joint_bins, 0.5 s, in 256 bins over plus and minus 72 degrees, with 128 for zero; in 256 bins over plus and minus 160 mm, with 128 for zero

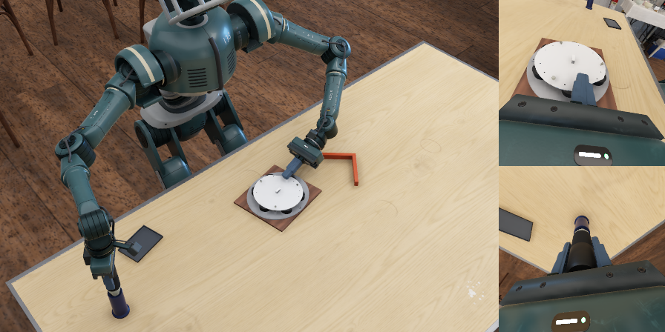R joints 74 66 -60 54 -104 98 -70, 470 -601 157, 0 0 -100, 82 -57 0, 37. L joints 47 52 -80 101 -43 31 -89, 409 53 39, 9 -93 -37, -100 -9 0, 0. Torso joints 341. Base. Camera 1393 -872 1432, -55 44 -71, 64 77 -2

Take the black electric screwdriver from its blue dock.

144 125 129 124 122 143 125 63 128 128 128 128 128 128 128 0 128 128 128 128
